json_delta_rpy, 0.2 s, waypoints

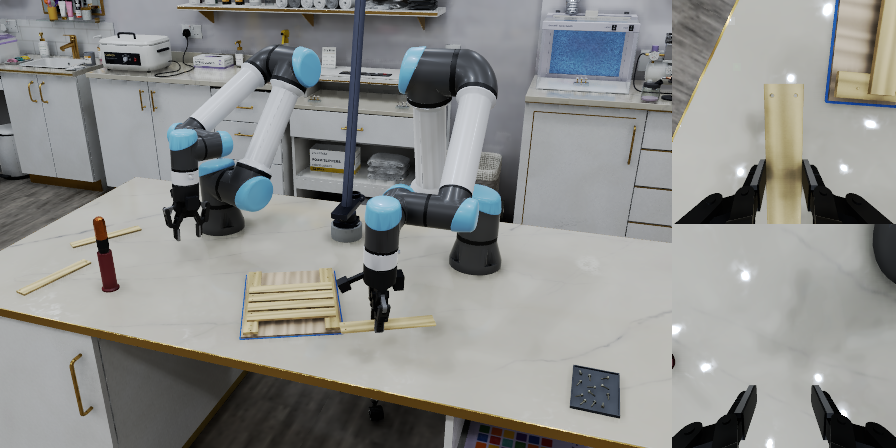R 324 -376 104, 9 -1 -100, -81 58 -8, 57. L 560 272 82, -5 -5 -100, -88 -48 7, 36. Camera 1807 641 905, -85 -32 -41, -34 94 -2

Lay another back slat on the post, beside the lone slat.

{"right": {"position": {"x": 11.8, "y": -46.3, "z": 0.0}, "rotation": {"roll": -0.4, "pitch": 1.0, "yaw": -9.5}}, "left": {"position": {"x": 2.8, "y": -50.9, "z": 1.0}, "rotation": {"roll": -0.9, "pitch": 0.6, "yaw": -1.0}, "grip": 0.35}}
